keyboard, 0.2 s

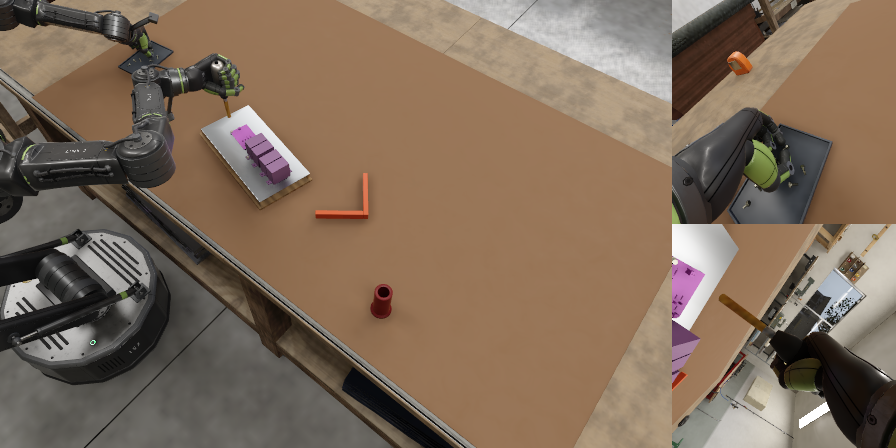R -227 891 978, 96 11 -27, 26 10 96, 0, tips 37 65 102, 20 35 72, 5 34 71, -9 30 67, -20 29 65. L -594 1104 1368, 18 98 10, 29 4 -95, 0, tips 18 -35 106, 18 -58 108, 6 -43 74, -10 -41 65, -21 -39 60. Base. Camera 1863, 0 84 54, 100 0 0

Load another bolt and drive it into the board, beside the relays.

L> f3
